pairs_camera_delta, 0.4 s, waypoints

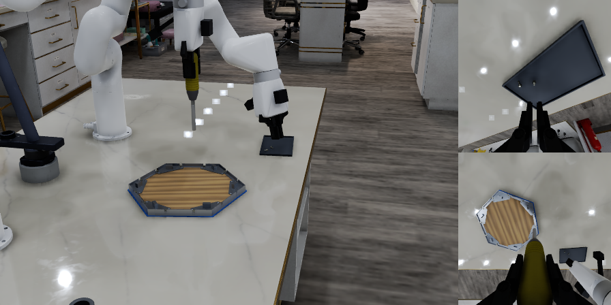R -96 -220 1350, 2 92 39, 23 -39 89, 34. L 139 -65 1557, 19 96 19, 75 -27 60, 6. Camera 620, -2 -92 -39

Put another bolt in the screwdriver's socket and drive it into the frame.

R: position x=+0 y=-1 z=-1 rotation rx=+0.0 ry=+0.1 rz=+0.0 grip=-34 | L: position x=+1 y=+7 z=+3 rotation rx=-0.1 ry=-0.3 rz=-0.3 grip=+1
